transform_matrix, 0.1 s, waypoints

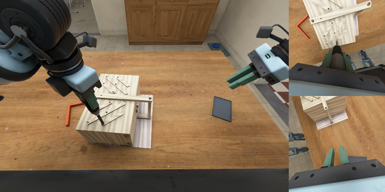R 458 -300 294, 9 49 -87, 98 -20 -1, 18. L 370 153 310, 0 0 -100, -53 -85 0, 29. Base. Camera 171 -1 584, 62 0 -78, -1 -100 0
right matrix: 0.181 0.980 0.089 0.458 0.848 -0.201 0.491 -0.300 0.499 -0.014 -0.867 0.294; gripper: 0.018
left matrix: 0.845 -0.534 0.000 0.370 -0.534 -0.845 0.002 0.153 -0.001 -0.001 -1.000 0.310; gripper: 0.029
base: 0.000 0.000 0.000

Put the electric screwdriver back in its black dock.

right matrix: 0.184 0.979 0.088 0.458 0.850 -0.204 0.485 -0.300 0.493 -0.015 -0.870 0.293
left matrix: 0.845 -0.534 -0.001 0.370 -0.534 -0.845 0.003 0.153 -0.003 -0.001 -1.000 0.306; gripper: 0.000
